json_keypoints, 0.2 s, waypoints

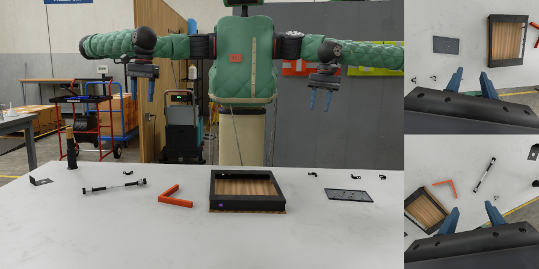R 706 -379 355, 5 -7 -100, -32 -95 5, 60. L 613 272 315, 19 -16 -97, -22 -97 11, 40. Camera 1870 -39 475, -97 -10 -21, -10 99 0
{"right": {"points": [700.8, -370.2, 474.7, 719.1, -340.8, 353.1, 693.7, -416.3, 357.1]}, "left": {"points": [590.1, 291.2, 430.8, 606.9, 243.6, 317.9, 620.0, 301.3, 311.2]}}

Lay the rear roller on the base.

{"right": {"points": [695.9, -374.6, 441.1, 718.5, -348.9, 319.4, 685.8, -421.5, 324.2]}, "left": {"points": [543.7, 309.3, 414.2, 566.4, 257.2, 305.1, 583.1, 308.1, 297.7]}}
